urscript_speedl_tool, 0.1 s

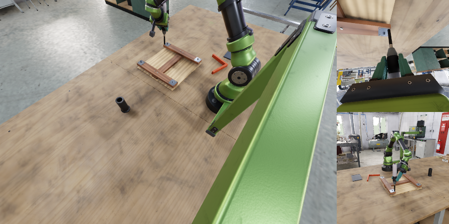R -29 380 808, 20 72 66, -96 0 29, 32. Camera 527, 0 88 47, 100 0 0

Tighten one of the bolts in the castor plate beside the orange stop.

speedl(in_tool([-0.025, -0.006, 0.005, -0.05, 0.20, 0.15]), a=5)
rq_move(194)
